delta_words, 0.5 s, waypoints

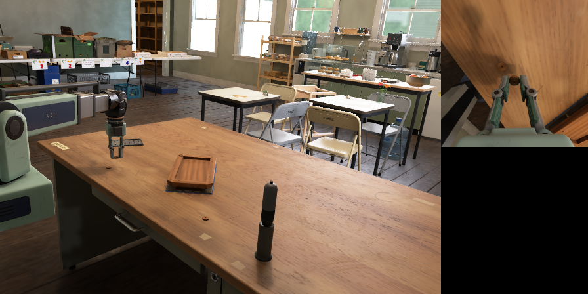R -396 516 1423, 0 100 0, 88 0 47, 21. Base. Camera 578, 2 31 95, 100 -6 0

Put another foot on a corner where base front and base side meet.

R right 182 up 14 near 131 tipaway 0 close 5
